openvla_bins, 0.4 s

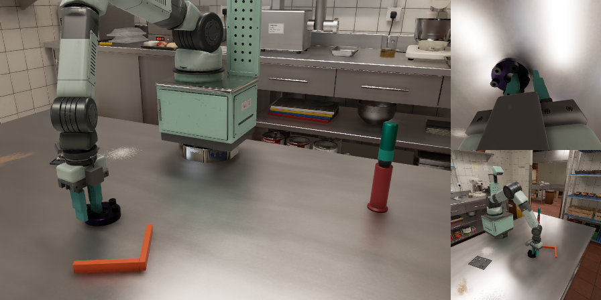R -304 136 886, 0 93 37, -52 31 -79, 30. Camera 480, 0 -93 -36

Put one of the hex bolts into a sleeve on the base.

128 113 122 128 128 128 82
